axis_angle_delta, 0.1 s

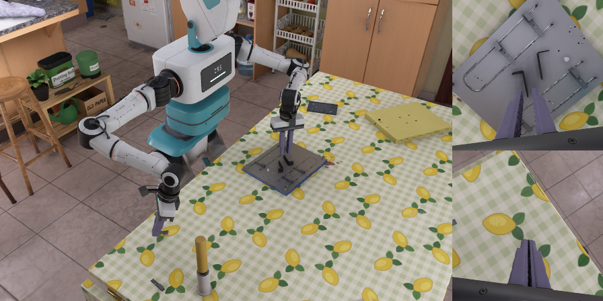R 269 -549 49, -23 -22 -95, -73 68 2, 2. L 425 86 61, 1 -1 -100, -68 -74 0, 18. Base. Camera 1045 -1211 1153, -46 65 -61, 82 57 -2

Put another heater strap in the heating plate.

right position: 1.3 3.5 1.5; rotation: 0.59 0.12 0.80 9.8; gripper: 0.0
left position: -0.1 -0.3 2.1; rotation: -0.34 -0.03 -0.94 10.2
base: 0.0 0.0 0.0
